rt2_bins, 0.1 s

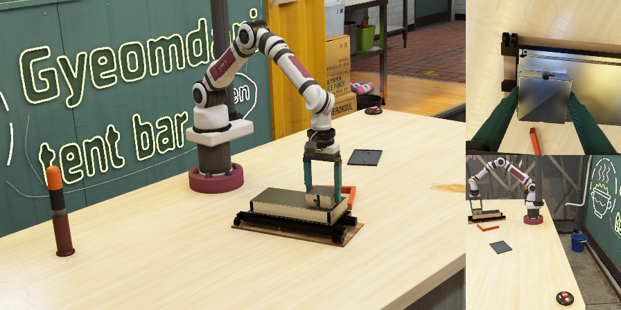R 474 -45 93, 0 0 -100, -96 -29 0, 66. Camera 1545 -1274 748, -72 63 -31, 67 74 -7

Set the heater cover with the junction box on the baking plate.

0 128 127 127 128 128 128 75
